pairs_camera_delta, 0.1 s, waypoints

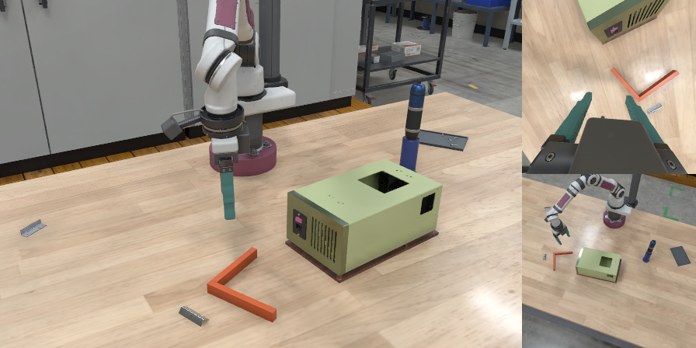R -57 44 937, 2 83 56, 13 55 -82, 64. Camera 583, 0 -90 -44

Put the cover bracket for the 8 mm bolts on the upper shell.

position x=-28 y=+6 z=+2 rotation rx=+0.4 ry=+2.1 rz=+1.7
